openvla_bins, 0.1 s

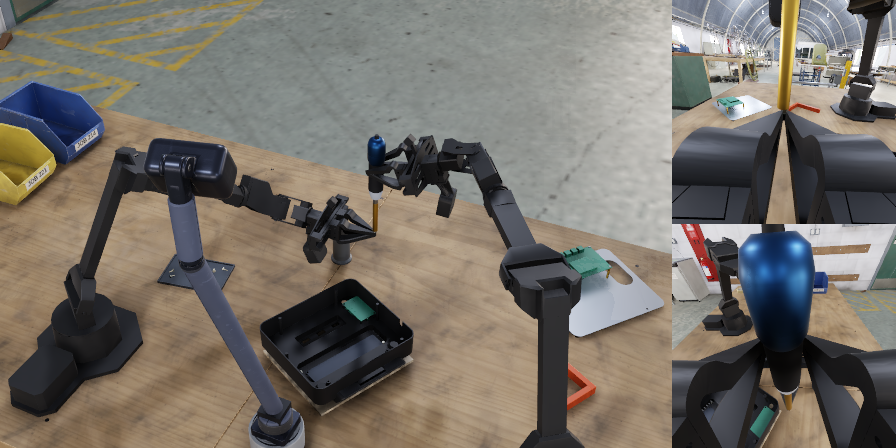R 74 -104 1611, -88 7 47, 34 -60 72, 29. L 69 20 1715, 92 27 -28, -38 58 -72, 2. Camera 1282, -2 -78 -63

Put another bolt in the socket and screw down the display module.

128 128 128 128 128 129 94 128 127 128 128 127 128 0
